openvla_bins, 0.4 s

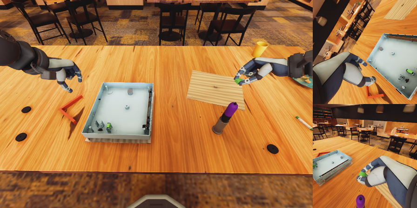R 270 -78 442, -69 57 44, -22 -75 63, 5, tips 13 27 104, 13 52 106, 6 38 53, -9 36 47. L -269 -65 453, 1 64 77, -25 74 -62, 24, tips 13 -14 104, 13 -65 105, 6 -37 62, -8 -34 55. Base. Head 0 50. Camera 570, 0 -64 -77

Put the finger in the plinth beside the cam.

128 128 128 128 128 128 0 128 128 128 128 128 128 128 128 128 128 128 128 128 128 128 128 128 128 76 128 128 128 128 128 128 128 128 128 128 128 128 128 50 129 128 128
